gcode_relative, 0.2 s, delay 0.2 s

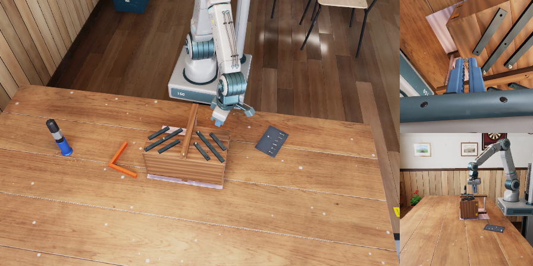R 427 151 1010, -10 -16 -98, 97 -22 -6, 6. Base. Camera 1179 246 1937, -59 -13 -80, -22 98 0

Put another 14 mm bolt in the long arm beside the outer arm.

G91 G1 X20.8 Y-40.8 Z0.5 A6.7 B-1.3 C0.2 S0.0
